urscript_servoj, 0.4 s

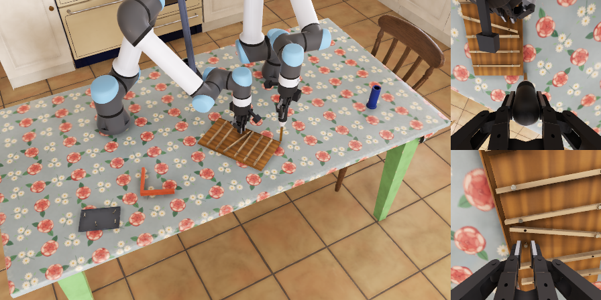R joints 44 24 108 133 90 -160, 373 67 803, 0 0 -100, 41 -91 0, 15. L joints 11 2 113 112 88 -136, 487 197 943, -4 -2 -100, -56 83 0, 35. Camera 1603 -565 2151, -62 28 -73, 42 91 -1
servoj([0.7670, 0.4261, 1.8928, 2.3154, 1.5752, -2.7956]) # right
rq_move(211) # right
servoj([0.1848, 0.0281, 1.9661, 1.9571, 1.5433, -2.3678]) # left
rq_move(149) # left

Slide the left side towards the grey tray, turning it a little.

servoj([0.7657, 0.4099, 1.8877, 2.2934, 1.5751, -2.7973]) # right
rq_move(210) # right
servoj([0.1388, -0.0433, 1.9146, 1.8380, 1.5415, -2.3263]) # left
rq_move(179) # left
